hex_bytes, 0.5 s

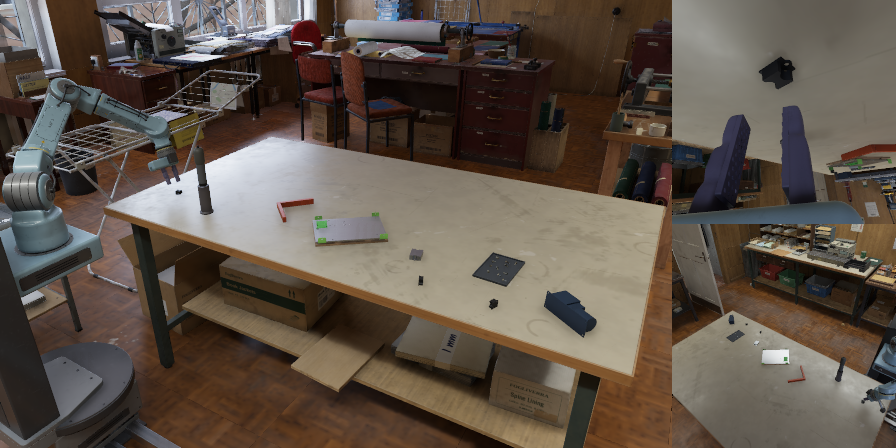R -617 727 1887, 30 91 -30, 70 0 71, 26. Base. Camera 1543, -1 44 90, 100 2 0

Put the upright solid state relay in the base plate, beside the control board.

7C281081498399DBBD99F800800800
